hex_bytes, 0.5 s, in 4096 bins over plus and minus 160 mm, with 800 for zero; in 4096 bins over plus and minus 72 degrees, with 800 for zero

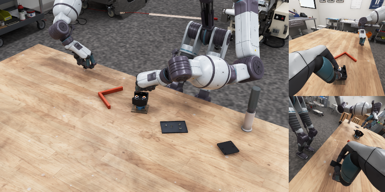R -296 905 1612, 9 99 15, 86 0 -52, 6, tips 25 39 133, 26 76 135, 9 55 79. L 28 806 1257, -4 83 55, 99 -2 10, 4, tips 21 -41 153, 24 -75 155, 9 -54 93. Base. Camera 1699, 1 56 83, 100 -3 0

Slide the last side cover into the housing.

5CFAB358C7C876D9D5FFF8027F480E8008008008008008008865427227589E05BBF79800800800800800800800800800800800800
